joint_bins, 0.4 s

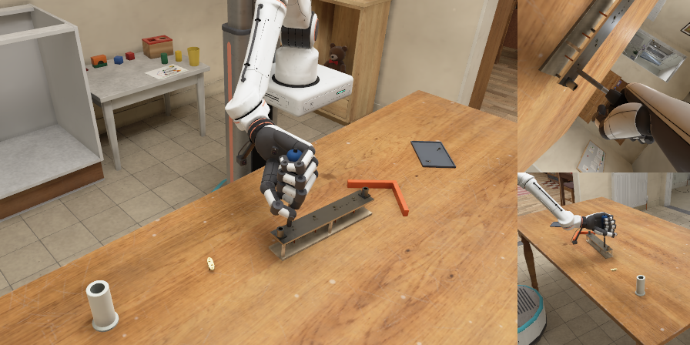R joints 58 45 87 -49 -52 -36, 628 -652 169, 55 -82 -16, 80 57 -18, 0, tips 49 92 145, 29 59 90, 8 56 92, -14 51 85, -30 48 81. Torso joints 448. Base. Camera 1114 -1167 717, -61 57 -55, 68 73 1

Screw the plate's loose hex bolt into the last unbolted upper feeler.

127 124 132 129 129 128 0 128 128 128 128 128 128 128 128 128 128 128 128 128 128 128 128 128 128 128
